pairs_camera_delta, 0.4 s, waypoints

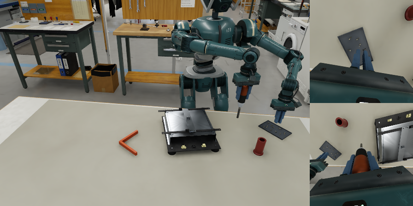R 426 -31 1085, 1 85 53, -100 6 -8, 34. L 682 99 1232, -7 92 38, -100 -6 -5, 9. Base. Camera 822, -2 -85 -53

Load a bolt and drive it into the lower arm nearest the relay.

R: position x=+8 y=+4 z=+7 rotation rx=-0.1 ry=-0.4 rz=-0.6 grip=-34 | L: position x=+2 y=+36 z=+17 rotation rx=+9.2 ry=+9.0 rz=-1.0 grip=+1 | base forward=+0 left=+0 turn_left=+0.0
